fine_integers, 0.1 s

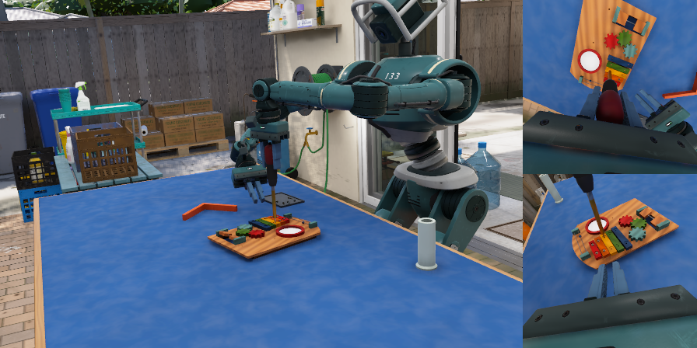R 504 -105 70, 8 82 -56, 100 -9 0, 12. L 508 22 202, 0 -1 -100, 34 -94 1, 34. Base. Camera 1083 1354 520, -37 -90 -23, -92 39 -7
50404,-10505,6961,-17205,-15700,-9098,1187,50766,2199,20198,30869,5435,-59,3399,0,0,0

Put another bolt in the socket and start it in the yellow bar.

50412,-10506,6944,-17177,-15691,-9107,1187,50759,2298,19999,30866,5434,-66,33,-1,-1,0
